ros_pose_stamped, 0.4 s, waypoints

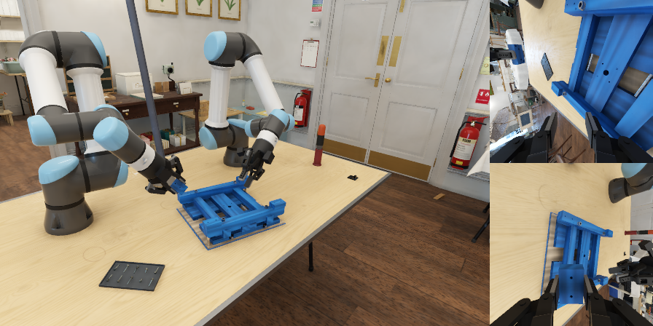R 378 -192 191, -2 67 -74, 9 74 67, 32. L 465 42 166, 12 -76 -64, -2 64 -76, 42. Camera 1106 -685 624, -62 69 -38, 73 68 4
right_pose: {position: {x: 0.3785, y: -0.1921, z: 0.1907}, orientation: {x: -0.039, y: -0.933, z: -0.358, w: 0.025}}
right_gripper: {position: 0.0316}
left_pose: {position: {x: 0.4652, y: 0.0423, z: 0.1661}, orientation: {x: -0.033, y: 0.905, z: -0.421, w: 0.048}}
left_gripper: {position: 0.0416}

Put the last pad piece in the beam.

right_pose: {position: {x: 0.3814, y: -0.0751, z: 0.2052}, orientation: {x: -0.062, y: -0.905, z: -0.419, w: 0.025}}
right_gripper: {position: 0.0232}
left_pose: {position: {x: 0.4667, y: 0.0498, z: 0.1662}, orientation: {x: -0.034, y: 0.908, z: -0.416, w: 0.046}}
